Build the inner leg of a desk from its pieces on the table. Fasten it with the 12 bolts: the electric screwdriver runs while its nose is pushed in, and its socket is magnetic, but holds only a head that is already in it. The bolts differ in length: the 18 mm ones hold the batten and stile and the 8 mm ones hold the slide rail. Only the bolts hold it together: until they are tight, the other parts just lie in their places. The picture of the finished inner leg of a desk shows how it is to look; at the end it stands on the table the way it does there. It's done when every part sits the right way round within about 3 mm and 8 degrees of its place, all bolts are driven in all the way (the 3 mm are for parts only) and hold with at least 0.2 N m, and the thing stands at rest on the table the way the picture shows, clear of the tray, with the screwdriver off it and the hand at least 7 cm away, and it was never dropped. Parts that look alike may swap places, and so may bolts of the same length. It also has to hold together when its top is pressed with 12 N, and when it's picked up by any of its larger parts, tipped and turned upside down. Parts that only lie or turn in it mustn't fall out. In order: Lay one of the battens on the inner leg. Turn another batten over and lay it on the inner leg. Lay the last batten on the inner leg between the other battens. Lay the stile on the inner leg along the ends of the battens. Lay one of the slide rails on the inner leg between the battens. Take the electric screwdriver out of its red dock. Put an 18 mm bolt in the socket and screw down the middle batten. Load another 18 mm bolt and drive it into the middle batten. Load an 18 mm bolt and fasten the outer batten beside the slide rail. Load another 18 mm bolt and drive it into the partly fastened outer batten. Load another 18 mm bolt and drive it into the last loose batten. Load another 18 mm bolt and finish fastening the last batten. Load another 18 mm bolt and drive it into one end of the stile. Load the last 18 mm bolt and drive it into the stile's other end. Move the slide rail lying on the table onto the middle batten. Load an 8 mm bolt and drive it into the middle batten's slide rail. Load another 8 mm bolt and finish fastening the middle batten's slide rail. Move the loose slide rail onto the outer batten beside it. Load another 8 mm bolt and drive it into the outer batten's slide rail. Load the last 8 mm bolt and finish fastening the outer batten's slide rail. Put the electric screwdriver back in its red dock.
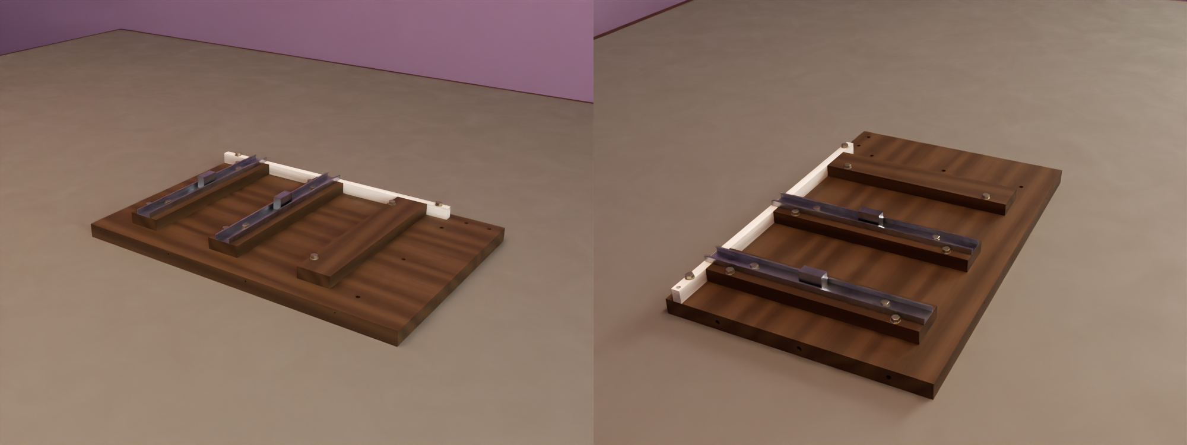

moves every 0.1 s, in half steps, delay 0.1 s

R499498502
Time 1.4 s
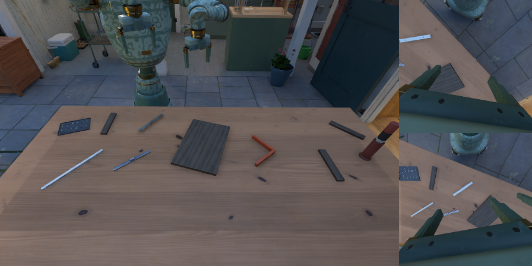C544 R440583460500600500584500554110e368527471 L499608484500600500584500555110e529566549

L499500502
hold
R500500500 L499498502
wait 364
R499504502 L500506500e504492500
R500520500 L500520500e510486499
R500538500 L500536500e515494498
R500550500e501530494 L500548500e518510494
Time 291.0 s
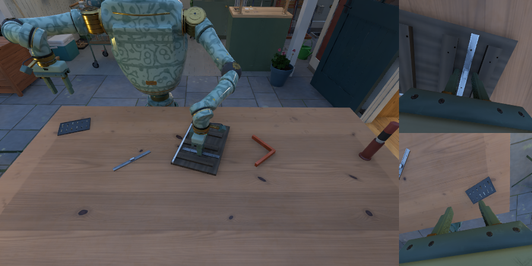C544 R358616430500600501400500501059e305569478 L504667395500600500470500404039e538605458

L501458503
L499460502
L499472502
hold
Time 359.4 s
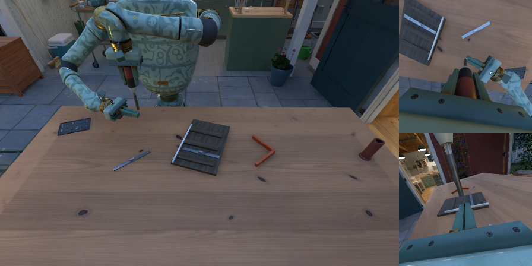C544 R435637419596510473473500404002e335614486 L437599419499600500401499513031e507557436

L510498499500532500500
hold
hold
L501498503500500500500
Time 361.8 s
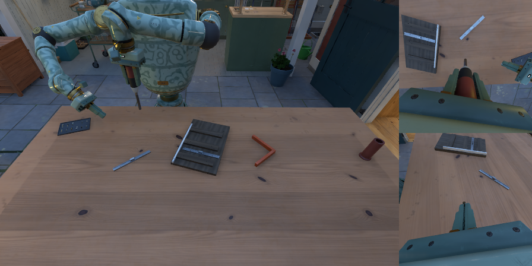C544 R384652433566573481501474403002e315581501 L439599418499600500404499527031e508559435

R403530525499480551500
R397530526501476552500
R392528527502476553500
R390528531504474554500
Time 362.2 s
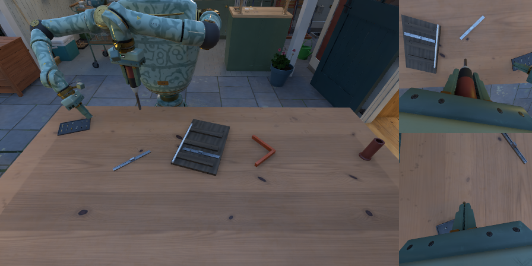C544 R362658439537592490526479406002e314576504 L439599418499600500404499527031e508559435

R391528529507474554500
R394530524509474550500
R417538517508480540500
R454552509504488524500
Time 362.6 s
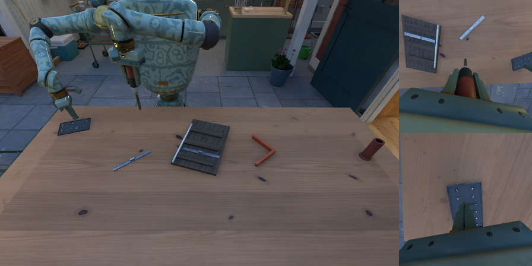C544 R340665444505600499547497412002e314576504 L439599418499600500404499527031e508559435

R483550504
R497532501500498504500
R502514501
R502508501
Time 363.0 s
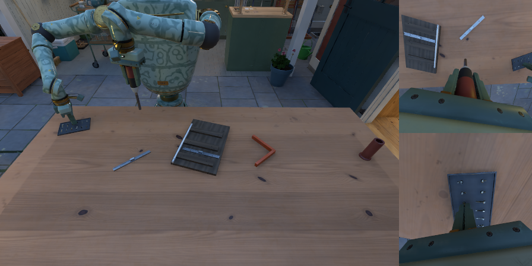C544 R338673445500600500549500413002e315580502 L439599418499600500404499527031e508559435

R502506501
hold
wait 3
R499500502
hold
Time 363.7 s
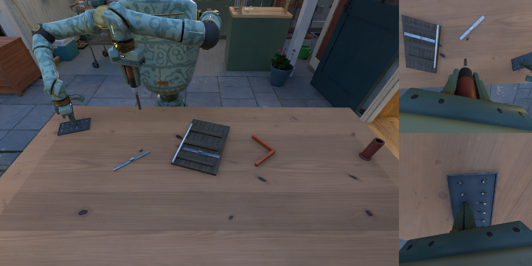C544 R338674445500600500549500413002e315581502 L439599418499600500404499527031e508559435

hold
hold
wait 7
R502498501500500500514
R502498501500500500508
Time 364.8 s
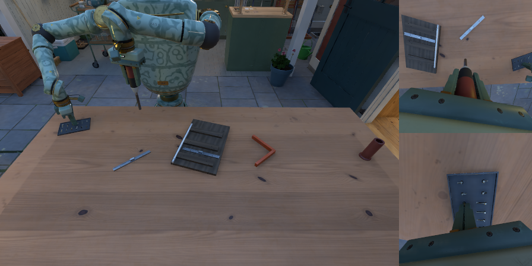C544 R338674445500600500549500413007e315581502 L439599418499600500404499527031e508559435

R501496503
R501488503
R500478500501502498521
R499466494504508490500
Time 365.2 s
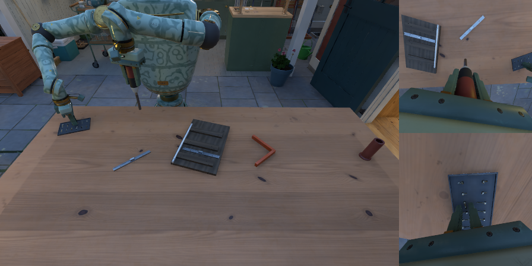C544 R338671445501600500549500413016e315579503 L439599418499600500404499527031e508559435

R499460490508512484540
R499462486512516477540
R502468482511518474540
R502478485509516477533
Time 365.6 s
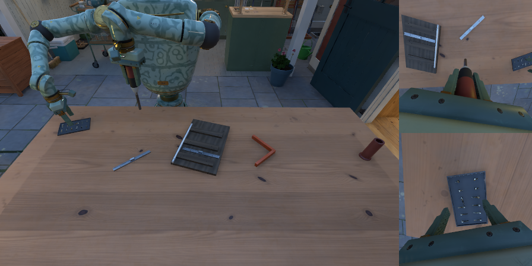C544 R338664442517598506538499408096e314578502 L439599418499600500404499527031e508559435

R501486491508510484500
R500492496505506491500
hold
hold
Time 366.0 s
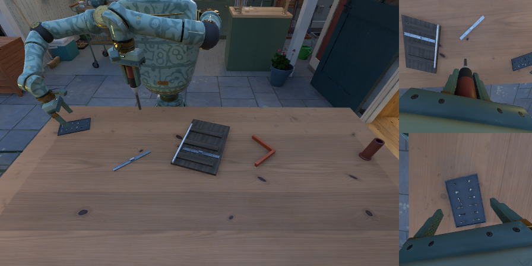C544 R338662440525597509533500406110e315579501 L439599418499600500404499527031e508559435

hold
hold
hold
hold
R500498500
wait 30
R500500500502508501492
R500500500504520505500
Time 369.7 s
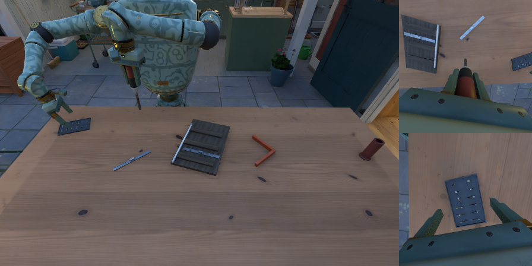C544 R338662440524597509531501405104e315579501 L439599418499600500404499527031e508559435

R501500498506536509483
R499500497507550511500
R498500496508558514486
R499500494508560514500
